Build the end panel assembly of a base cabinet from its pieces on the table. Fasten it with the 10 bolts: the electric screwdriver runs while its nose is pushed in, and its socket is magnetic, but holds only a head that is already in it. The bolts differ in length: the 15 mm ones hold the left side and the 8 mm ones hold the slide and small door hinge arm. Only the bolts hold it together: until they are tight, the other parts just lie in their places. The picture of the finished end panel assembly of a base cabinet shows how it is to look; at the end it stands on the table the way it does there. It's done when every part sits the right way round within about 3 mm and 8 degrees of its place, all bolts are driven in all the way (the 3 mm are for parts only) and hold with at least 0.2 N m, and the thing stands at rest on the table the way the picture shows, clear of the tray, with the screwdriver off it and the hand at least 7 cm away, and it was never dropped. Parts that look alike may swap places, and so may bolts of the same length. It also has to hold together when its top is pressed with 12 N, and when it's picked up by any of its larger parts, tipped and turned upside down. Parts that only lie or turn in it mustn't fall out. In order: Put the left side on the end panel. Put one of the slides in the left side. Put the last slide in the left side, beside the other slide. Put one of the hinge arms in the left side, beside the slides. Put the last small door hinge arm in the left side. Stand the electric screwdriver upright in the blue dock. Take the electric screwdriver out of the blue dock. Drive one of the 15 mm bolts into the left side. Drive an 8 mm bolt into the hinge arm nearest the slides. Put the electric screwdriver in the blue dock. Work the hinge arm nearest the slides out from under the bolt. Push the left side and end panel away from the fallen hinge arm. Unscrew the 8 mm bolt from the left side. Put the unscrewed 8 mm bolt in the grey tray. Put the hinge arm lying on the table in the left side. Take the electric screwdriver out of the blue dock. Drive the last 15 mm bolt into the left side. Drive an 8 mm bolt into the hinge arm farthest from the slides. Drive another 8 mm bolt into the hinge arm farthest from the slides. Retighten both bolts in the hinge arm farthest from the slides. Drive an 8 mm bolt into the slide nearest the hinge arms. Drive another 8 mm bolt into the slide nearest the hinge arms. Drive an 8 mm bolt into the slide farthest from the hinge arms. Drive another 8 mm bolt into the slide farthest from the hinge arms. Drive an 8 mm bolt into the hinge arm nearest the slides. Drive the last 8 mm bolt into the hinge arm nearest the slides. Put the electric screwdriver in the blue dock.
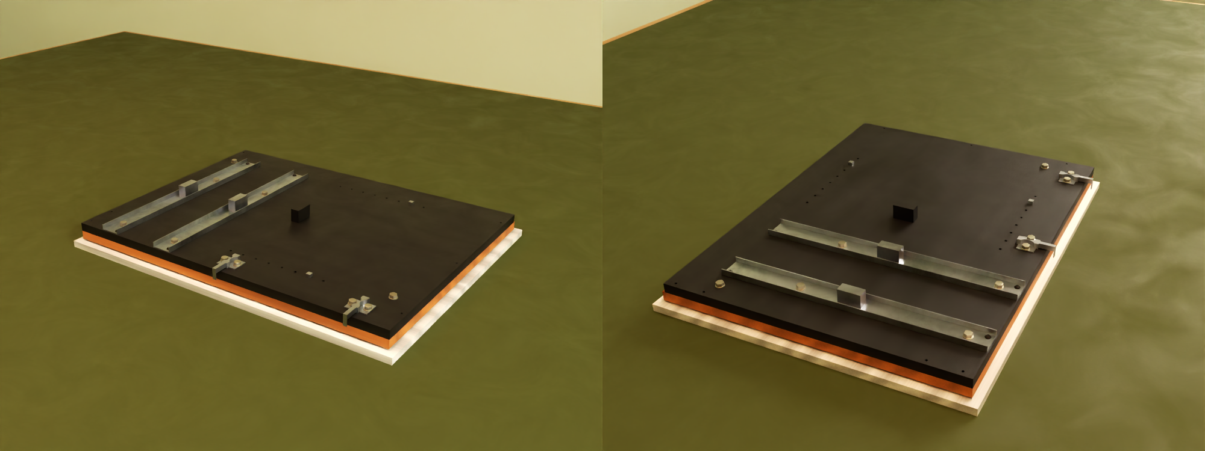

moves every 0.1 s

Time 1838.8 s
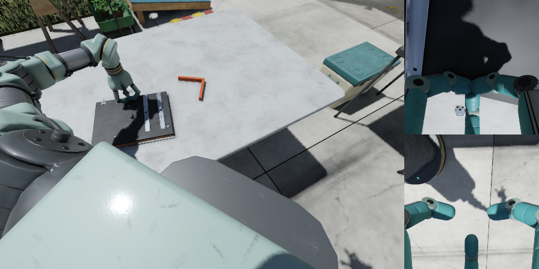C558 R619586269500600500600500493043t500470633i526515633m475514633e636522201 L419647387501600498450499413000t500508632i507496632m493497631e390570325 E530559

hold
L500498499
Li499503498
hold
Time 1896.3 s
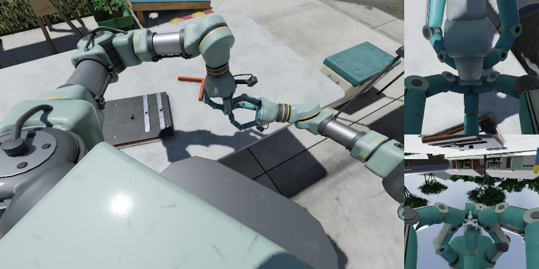C559 R521614343402510518479447418020t500482633i515509632m484509632e604583271 L517614345519598495529489405001t500509632i508494633m495497631e437568350 E530559

hold
hold
Lt500497498
hold
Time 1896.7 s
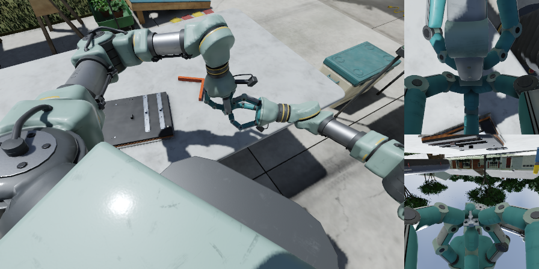C559 R521614343402510518479447418020t500482633i515509632m484509632e604583271 L517614345519598495529489405000t500509633i508495632m495497631e437568350 E530559

hold
hold
Rt500505500i496498500m504498500 Li496504497
hold
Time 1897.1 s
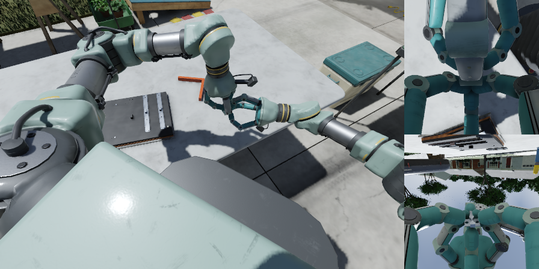C559 R521614343402510518479447418017t500484633i514508632m486508632e604583271 L517614345519598495529489405000t500508633i508495632m495497631e437568350 E530559

Rt500505500i496498500m504498500
Rt500504500i496498500m504497500
Rt500504500i496498500m504497500
Rt500504500i496497500m504497500
